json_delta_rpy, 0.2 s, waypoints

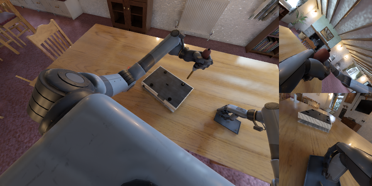R 556 -320 2, -21 11 -97, 44 90 1, 0, tips 18 38 108, 24 51 109, 6 44 75, -13 41 67. L 544 -45 307, -76 -65 2, -65 76 -2, 0, tips 38 -57 105, 24 -36 71, 6 -35 70, -12 -31 65. Base. Head 35 62. Camera 103 37 650, 38 27 -88, 57 -82 0

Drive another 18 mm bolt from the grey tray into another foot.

{"right": {"position": {"x": -1.3, "y": -0.8, "z": 5.6}, "rotation": {"roll": -0.3, "pitch": 0.1, "yaw": -0.6}, "thumb": {"thumb_x": 0.1, "thumb_y": 1.8, "thumb_z": -0.2}, "index": {"index_x": 0.0, "index_y": -3.4, "index_z": -1.8}, "middle": {"middle_x": 0.0, "middle_y": 0.0, "middle_z": -3.0}, "ring": {"ring_x": 0.0, "ring_y": 0.0, "ring_z": -3.0}}, "left": {"position": {"x": 0.3, "y": -0.2, "z": 0.9}, "rotation": {"roll": 0.4, "pitch": -0.1, "yaw": -0.3}, "thumb": {"thumb_x": -0.4, "thumb_y": -3.0, "thumb_z": -1.2}, "index": {"index_x": 1.0, "index_y": -9.0, "index_z": -14.8}, "middle": {"middle_x": 0.0, "middle_y": -7.3, "middle_z": -13.6}, "ring": {"ring_x": -1.0, "ring_y": -10.3, "ring_z": -10.4}}, "head": {"pan": -0.1, "tilt": 0.0}}
